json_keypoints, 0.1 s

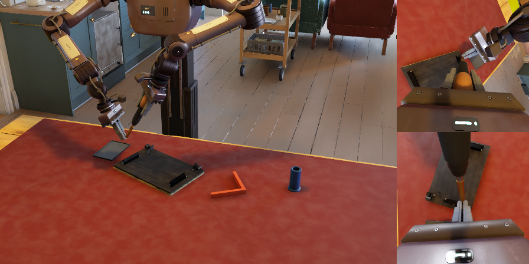R 456 -31 142, 0 44 -90, 100 0 0, 2. L 459 61 276, 0 -50 -86, -66 -65 38, 34. Base. Camera 1922 746 1007, -85 -27 -46, -30 95 -1
{"right": {"points": [456.2, -83.8, 249.5, 445.5, -31.1, 141.6, 467.4, -31.0, 141.7]}, "left": {"points": [459.3, 121.1, 379.7, 441.3, 43.2, 286.2, 477.1, 78.1, 265.8]}, "base": [0.0, 0.0, 0.000]}

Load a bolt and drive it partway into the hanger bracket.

{"right": {"points": [456.2, -83.9, 249.5, 446.4, -31.1, 141.7, 466.4, -31.0, 141.8]}, "left": {"points": [459.4, 120.0, 379.1, 453.0, 53.3, 279.0, 465.8, 66.7, 271.3]}, "base": [0.0, 0.2, 0.000]}
